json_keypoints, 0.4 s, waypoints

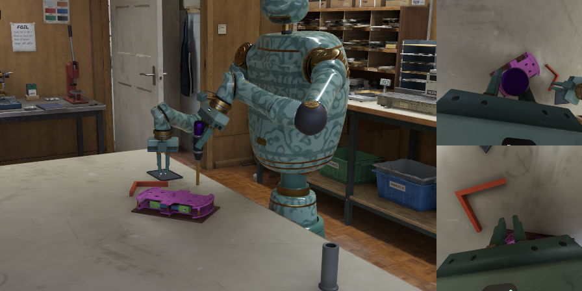R 449 -202 89, 0 0 -100, -88 47 0, 16. L 469 122 262, 48 -21 -85, -6 -98 21, 31. Base. Camera 1178 1574 626, -46 -86 -23, -88 47 1
{"right": {"points": [449.5, -201.1, 208.7, 465.5, -210.3, 88.7, 433.5, -193.1, 88.7]}, "left": {"points": [410.9, 147.9, 363.7, 467.3, 97.3, 267.1, 470.4, 147.5, 256.3]}, "base": [0.0, 0.0, 0.000]}

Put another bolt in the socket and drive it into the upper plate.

{"right": {"points": [419.3, -327.3, 182.4, 435.3, -332.0, 62.4, 402.8, -324.4, 62.5]}, "left": {"points": [379.7, 24.6, 344.2, 437.7, -23.6, 248.5, 432.1, 15.3, 234.6]}}
